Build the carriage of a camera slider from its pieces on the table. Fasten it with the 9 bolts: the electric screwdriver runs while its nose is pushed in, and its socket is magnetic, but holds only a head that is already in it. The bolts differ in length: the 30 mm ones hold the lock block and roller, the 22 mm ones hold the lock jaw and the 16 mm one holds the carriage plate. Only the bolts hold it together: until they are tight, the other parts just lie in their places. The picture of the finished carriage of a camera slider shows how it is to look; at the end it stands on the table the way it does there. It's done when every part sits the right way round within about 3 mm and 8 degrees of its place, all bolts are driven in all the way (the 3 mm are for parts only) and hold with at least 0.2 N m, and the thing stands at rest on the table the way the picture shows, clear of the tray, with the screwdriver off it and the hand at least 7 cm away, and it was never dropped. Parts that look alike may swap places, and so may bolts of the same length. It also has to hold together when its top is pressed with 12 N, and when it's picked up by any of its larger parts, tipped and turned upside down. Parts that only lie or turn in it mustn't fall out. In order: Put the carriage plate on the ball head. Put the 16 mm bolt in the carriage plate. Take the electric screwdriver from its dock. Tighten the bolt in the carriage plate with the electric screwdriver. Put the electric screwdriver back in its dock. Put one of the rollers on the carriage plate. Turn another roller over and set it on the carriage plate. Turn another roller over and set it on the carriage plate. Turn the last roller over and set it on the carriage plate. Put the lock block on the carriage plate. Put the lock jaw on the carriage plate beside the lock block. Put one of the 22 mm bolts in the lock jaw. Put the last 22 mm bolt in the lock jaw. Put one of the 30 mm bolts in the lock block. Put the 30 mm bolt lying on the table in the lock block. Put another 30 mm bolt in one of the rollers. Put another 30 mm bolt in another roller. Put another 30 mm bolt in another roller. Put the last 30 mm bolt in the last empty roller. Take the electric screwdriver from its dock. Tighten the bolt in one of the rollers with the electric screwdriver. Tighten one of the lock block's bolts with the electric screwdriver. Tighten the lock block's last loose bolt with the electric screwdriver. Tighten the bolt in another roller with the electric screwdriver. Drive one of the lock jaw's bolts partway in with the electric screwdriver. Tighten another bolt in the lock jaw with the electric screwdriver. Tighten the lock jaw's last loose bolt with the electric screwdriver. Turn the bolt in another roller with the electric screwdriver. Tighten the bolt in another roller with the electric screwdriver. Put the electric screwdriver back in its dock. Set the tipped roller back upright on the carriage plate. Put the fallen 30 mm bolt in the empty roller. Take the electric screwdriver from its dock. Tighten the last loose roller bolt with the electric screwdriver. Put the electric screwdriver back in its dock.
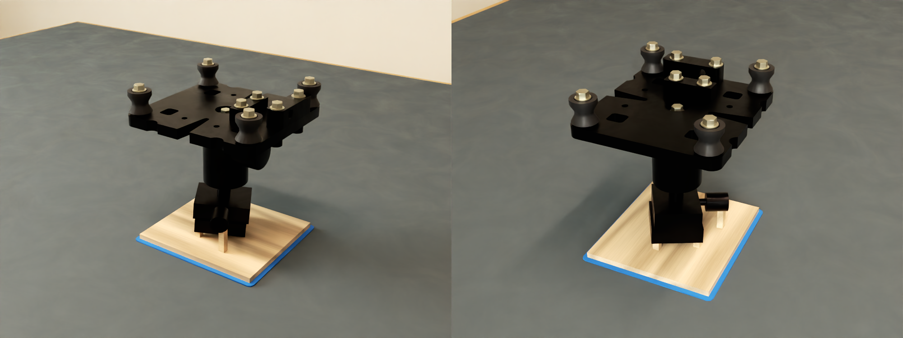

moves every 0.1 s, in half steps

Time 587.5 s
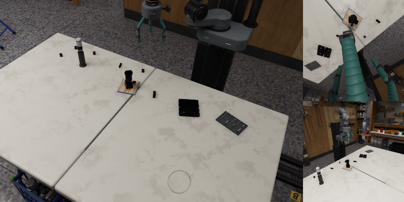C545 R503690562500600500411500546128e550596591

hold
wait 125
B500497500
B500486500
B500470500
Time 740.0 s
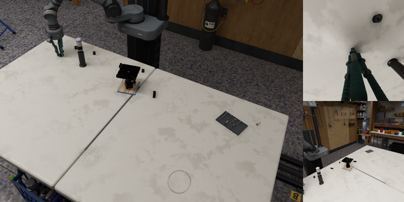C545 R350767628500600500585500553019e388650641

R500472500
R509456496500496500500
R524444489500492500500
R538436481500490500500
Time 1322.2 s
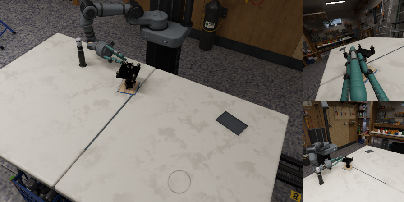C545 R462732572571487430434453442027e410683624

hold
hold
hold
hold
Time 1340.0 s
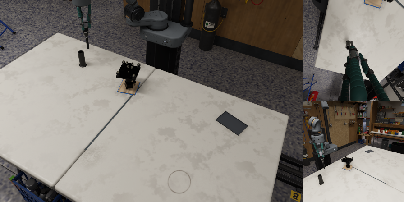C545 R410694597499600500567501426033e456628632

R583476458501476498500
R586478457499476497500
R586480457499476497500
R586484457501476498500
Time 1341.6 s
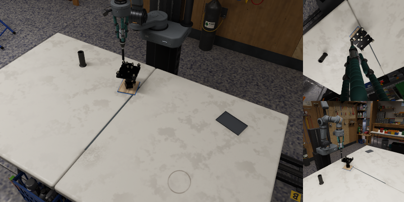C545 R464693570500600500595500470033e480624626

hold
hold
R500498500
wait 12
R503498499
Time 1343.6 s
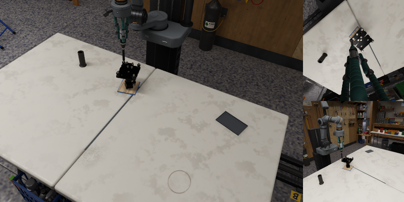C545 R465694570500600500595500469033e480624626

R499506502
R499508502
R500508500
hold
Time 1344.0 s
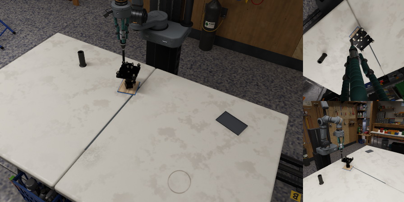C545 R465695570500600500595500469033e480624627

hold
hold
hold
hold
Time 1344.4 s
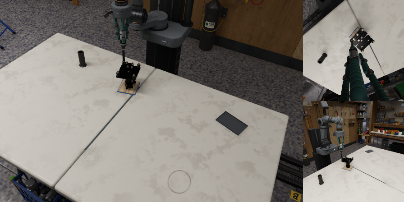C545 R465696570500600500595500470033e480624626

hold
hold
hold
R496504500
R493506500
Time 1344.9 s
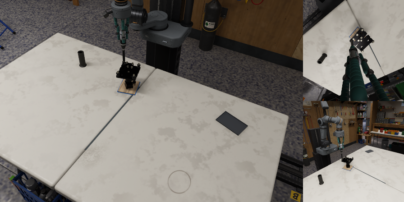C545 R465696570501600500595499470033e480624626

hold
R494504501
R494504501
hold
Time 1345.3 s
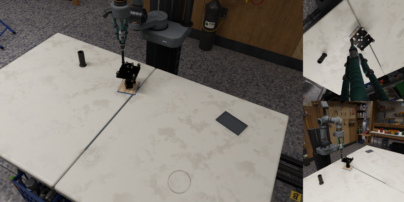C545 R464696570501600500595499469033e479624627

R501504498
R501506498
hold
hold
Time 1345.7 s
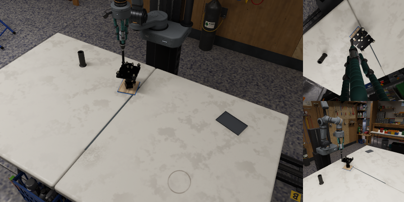C545 R464697570500600500595500469033e479624626

R500504500
hold
hold
R498506499
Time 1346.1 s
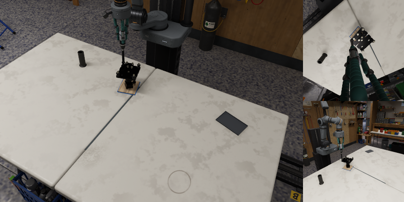C545 R464697570500600500595500470033e480624626

hold
hold
hold
hold
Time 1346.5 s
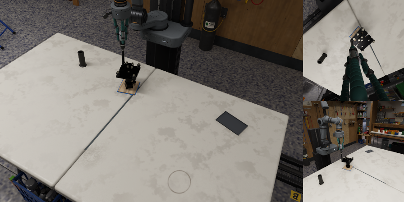C545 R464697570500600500595500470033e479624626

hold
R500506500
hold
hold
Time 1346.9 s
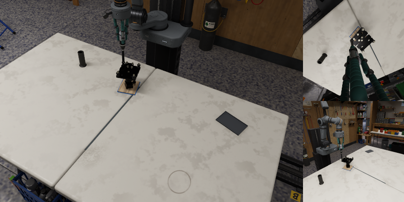C545 R464697570500600500595500469033e480624626

hold
R498506499
hold
hold
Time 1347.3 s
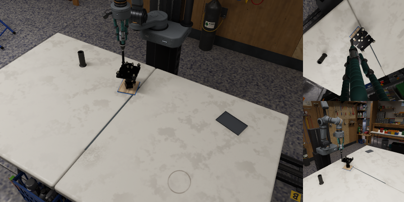C545 R464697570500600500595500470033e479624626

hold
hold
R500506500
hold
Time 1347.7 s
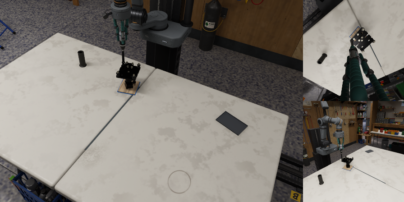C545 R464697570500600500595500469033e479624626

hold
hold
R498506499
hold
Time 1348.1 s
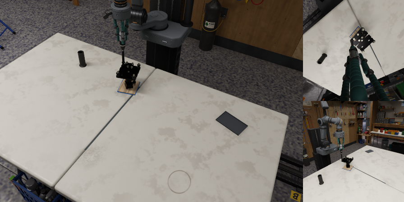C545 R464698570500600500595500470033e479624626

hold
hold
hold
R500506500
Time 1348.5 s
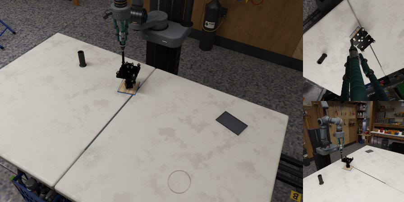C545 R464698570500600500595500469033e479624626

hold
hold
hold
hold
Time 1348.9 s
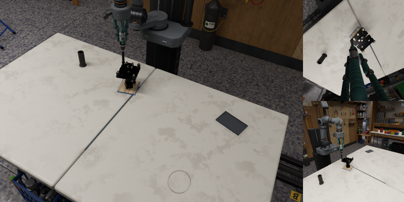C545 R464698570500600500595500469033e480624626

R498506499
hold
hold
hold
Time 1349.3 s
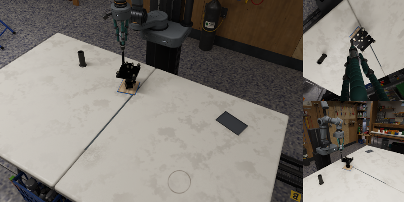C545 R464698570501600500595500469033e479624626

hold
hold
hold
hold
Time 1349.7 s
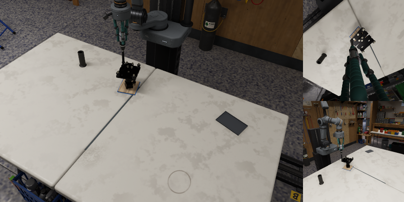C545 R464698570501600500595499470033e479624626

R500504500500502500500e608496452
hold
hold
hold
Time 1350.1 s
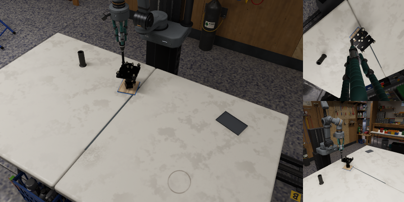C545 R463698570502600501595499470033e489624620

hold
hold
hold
hold
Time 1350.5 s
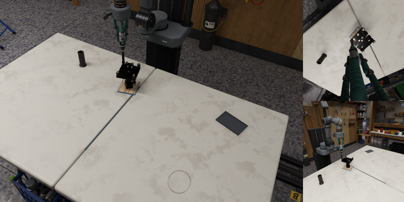C545 R464698570501600500596499471033e493624621

R500504500
hold
hold
hold
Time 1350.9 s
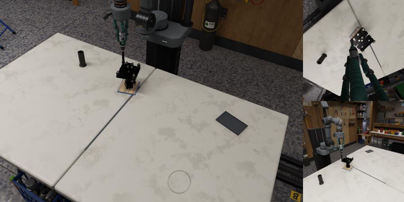C545 R464698570501600500595499470033e493624621

hold
hold
hold
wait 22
R500500500
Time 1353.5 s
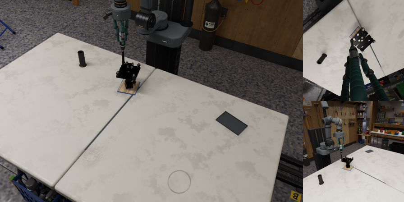C545 R464698570500600500595500470033e493624621

R499494502
hold
hold
hold
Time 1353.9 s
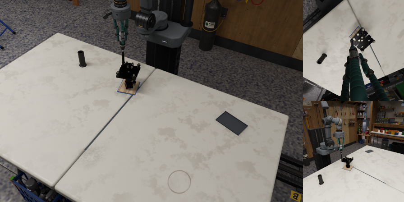C545 R464698570501600500595499470033e493624621

hold
hold
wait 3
R500502500
R502506501
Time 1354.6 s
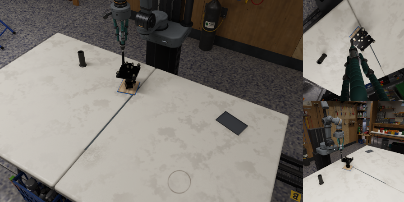C545 R464698570501600500595499470033e493624621

R500508500
R500508500
hold
hold
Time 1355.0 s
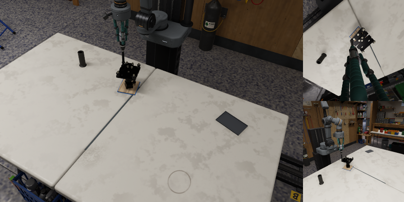C545 R464698570500600500596499471033e493624621

hold
R500506500
hold
hold
hold
R500506500
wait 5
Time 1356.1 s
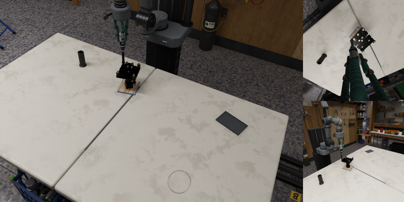C545 R464698570501600500595499470033e493624621

hold
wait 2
Re527500479
hold
hold
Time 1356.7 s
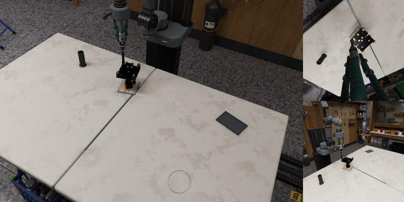C545 R464698570501600500595499470033e496624618

hold
hold
R500508500
hold
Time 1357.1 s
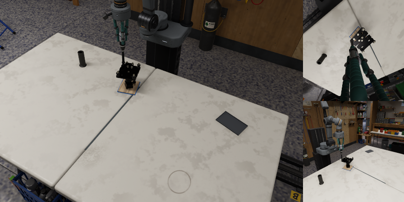C545 R464698570501600500595499470033e497624618

hold
hold
hold
hold
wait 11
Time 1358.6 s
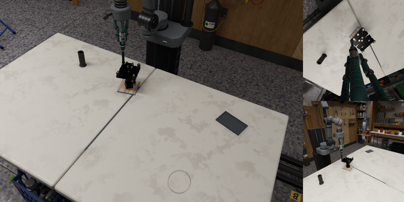C545 R464699570500600500595500470033e497624618

hold
hold
hold
hold
hold
hold
R500506500
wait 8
R500502500
R500494500
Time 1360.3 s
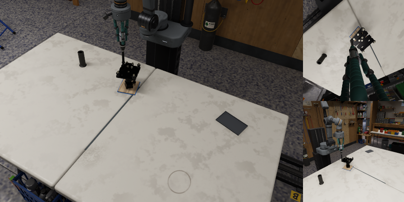C545 R464698570500600500595500470033e497624618

R500484500
R500478500
R509474501
R523482498
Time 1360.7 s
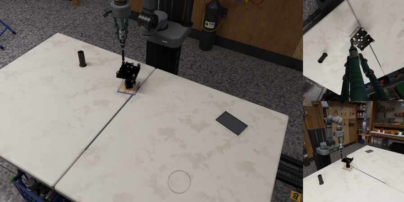C545 R464694570500600500595500470033e497624618

R529492495
R525504494
R515510498
R506508499
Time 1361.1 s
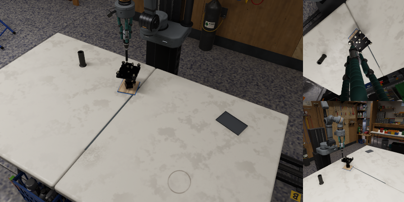C545 R469695569500600500595500470033e499624619

hold
R500502500
hold
R500502500
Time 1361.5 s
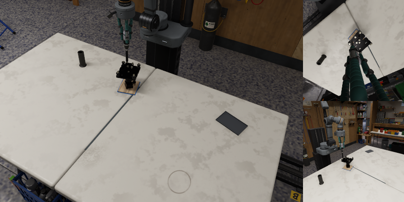C545 R469696569501600500595500470033e499624619

R500502500
R500506500
R500508500
R502508501
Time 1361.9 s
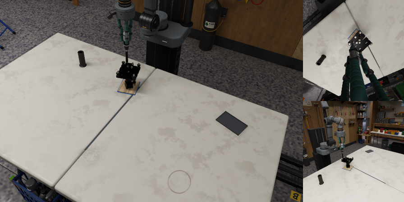C545 R469697569500600500595500470033e500624619

R502504501
hold
R500502500
hold
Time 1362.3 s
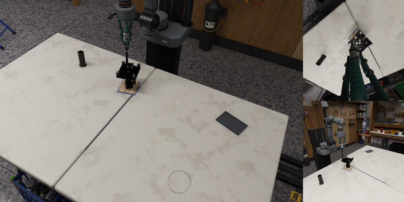C545 R469697569500600500595500470033e500624619

hold
hold
hold
hold
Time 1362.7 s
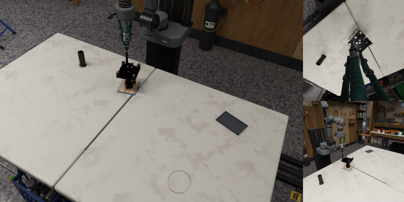C545 R469697569500600500595500470033e500624619

hold
R500504500
hold
R500506500
hold
R502504501
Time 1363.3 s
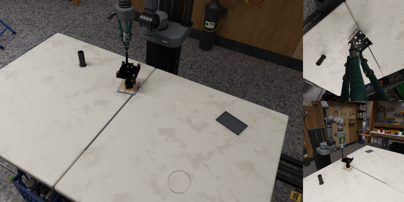C545 R469698569500600500595500470033e500624619

R502504501
R499506502
R497506501
R498506499
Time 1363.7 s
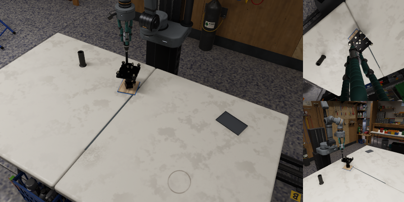C545 R469698569500600500595500470033e500624619

hold
R501506498
hold
hold
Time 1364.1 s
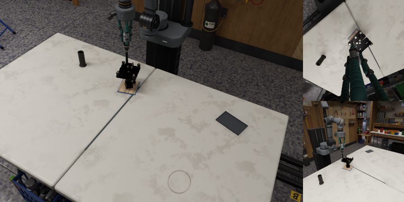C545 R469698569500600500595500470033e500624619

hold
R500506500
hold
hold
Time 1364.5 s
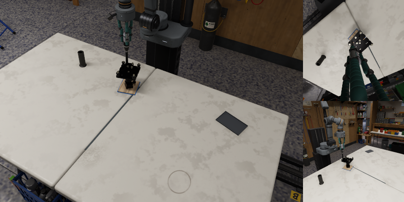C545 R469698569500600500595500470033e500624619

R500506500
hold
hold
hold
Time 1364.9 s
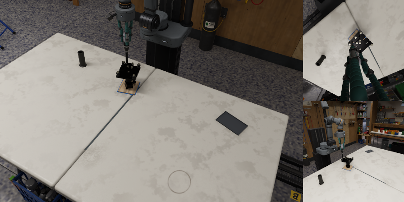C545 R469699569500600500595500470033e500624619

R500506500
hold
hold
R500506500
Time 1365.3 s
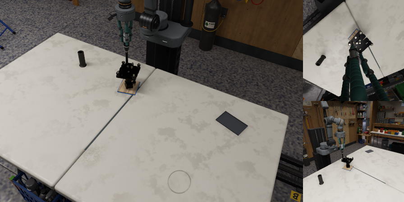C545 R469699569500600500595500470033e500624619

hold
hold
hold
R500506500
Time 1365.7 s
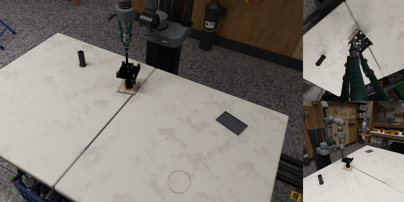C545 R469699569500600500595500470033e500624619

hold
hold
hold
R500506500
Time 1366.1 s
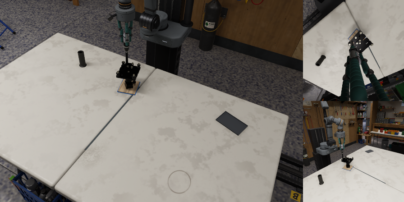C545 R469699569500600500595500470033e500624619

hold
hold
R500506500
hold
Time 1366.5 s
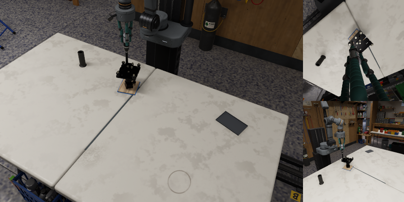C545 R469699569500600500596500471033e500624619

hold
hold
R500506500
hold
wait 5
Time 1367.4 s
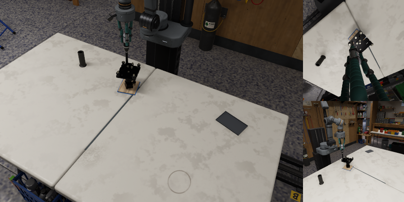C545 R469700569500600500595500470033e500624619

Re541502469
hold
hold
hold
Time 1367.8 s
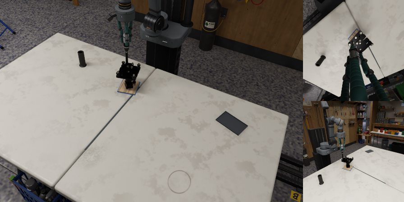C545 R469700569500600500595500470033e505624615

hold
hold
hold
hold
